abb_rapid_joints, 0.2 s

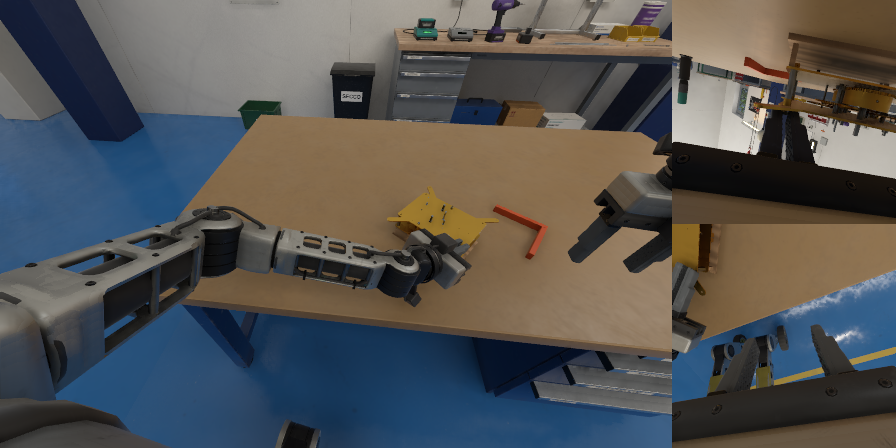R joints 87 64 -78 107 92 -100 43, 419 -300 213, 0 0 -100, 0 -100 0, 60. L joints 60 9 -96 85 -16 -37 -93, 515 -154 84, 70 -64 -31, 68 74 1, 6. Torso joints 380. Base. Head 14 45. Camera 119 19 496, 69 17 -71, 24 -97 0
T_ROB_R: MoveAbsJ [87.3,63.7,-77.7,106.9,91.8,-99.7,43.3], vmax, fine, tool0;
T_ROB_R: g_MoveTo 60.1;
T_ROB_L: MoveAbsJ [60.0,9.4,-96.5,84.9,-16.0,-36.8,-93.0], vmax, fine, tool0;
T_ROB_L: g_MoveTo 6.1;
Set_torso [380.0];
Set_base [0.0,0.0,0.0];
Set_head [13.7,45.0];

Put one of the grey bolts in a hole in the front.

T_ROB_R: MoveAbsJ [87.3,63.6,-77.7,106.8,91.8,-99.7,43.2], vmax, fine, tool0;
T_ROB_L: MoveAbsJ [60.1,9.4,-96.6,84.6,-15.7,-36.5,-93.0], vmax, fine, tool0;
T_ROB_L: g_MoveTo 0.0;
